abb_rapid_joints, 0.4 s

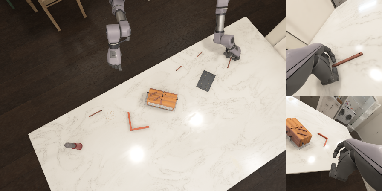R joints -18 21 130 13 -73 14, 379 -330 266, -1 0 -100, 100 0 -1, 8, tips 15 30 108, 22 63 109, 5 44 74, -11 40 66, -27 38 60. L joints -27 17 74 -31 -47 107, 192 497 -3, 0 0 -100, -22 -98 0, 6, tips 15 -31 108, 22 -61 109, 5 -44 74, -11 -40 66, -27 -37 59. Torso joints 630. Base. Camera 904 -176 1358, -29 0 -96, 0 100 0
T_ROB_R: MoveAbsJ [-18.1,21.0,129.8,12.5,-73.4,13.7], vmax, fine, tool0;
T_ROB_R: g_MoveTo 8.1;
T_ROB_R: Set_thumb [15.4,30.1,108.1];
T_ROB_R: Set_index [22.3,62.7,109.3];
T_ROB_R: Set_middle [5.0,43.7,74.5];
T_ROB_R: Set_ring [-11.3,40.1,66.2];
T_ROB_R: Set_little [-27.0,37.6,59.5];
T_ROB_L: MoveAbsJ [-26.8,16.8,73.8,-30.8,-47.2,107.0], vmax, fine, tool0;
T_ROB_L: g_MoveTo 6.3;
T_ROB_L: Set_thumb [15.5,-31.2,107.8];
T_ROB_L: Set_index [22.2,-61.2,109.0];
T_ROB_L: Set_middle [5.0,-43.8,74.1];
T_ROB_L: Set_ring [-11.3,-39.8,65.6];
T_ROB_L: Set_little [-27.0,-37.5,59.0];
Set_torso [630.0];
Set_base [0.0,0.0,0.0];

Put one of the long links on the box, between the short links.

T_ROB_R: MoveAbsJ [-18.0,21.0,129.8,12.5,-73.5,13.7], vmax, fine, tool0;
T_ROB_R: g_MoveTo 8.0;
T_ROB_R: Set_thumb [15.6,30.0,108.0];
T_ROB_R: Set_index [22.3,62.9,109.3];
T_ROB_R: Set_middle [5.0,43.7,74.6];
T_ROB_R: Set_ring [-11.4,40.1,66.3];
T_ROB_R: Set_little [-27.1,37.6,59.8];
T_ROB_L: MoveAbsJ [-26.6,16.6,73.4,-31.0,-47.0,107.0], vmax, fine, tool0;
T_ROB_L: g_MoveTo 0.0;
T_ROB_L: Set_thumb [17.0,-47.5,101.7];
T_ROB_L: Set_index [20.7,-46.3,102.1];
T_ROB_L: Set_middle [5.0,-43.9,68.9];
T_ROB_L: Set_ring [-11.3,-39.9,60.5];
T_ROB_L: Set_little [-27.0,-37.5,56.0];
Set_base [0.0,-0.1,0.0];
